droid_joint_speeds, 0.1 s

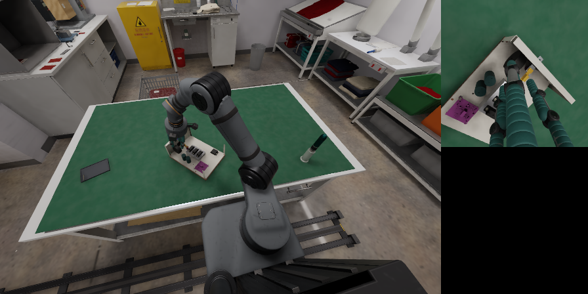R joints 8 -48 35 98 -8 38 -103, 565 274 118, 17 16 -97, 72 65 24, 44. Torso joints 708. Base. Camera 12 153 773, 58 -13 -80, -22 -98 0

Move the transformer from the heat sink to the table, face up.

[0.00, -0.01, 0.07, 0.00, 0.02, -0.08, 0.03, 0.64, 0.000, 0.000, 0.000, 0.00]
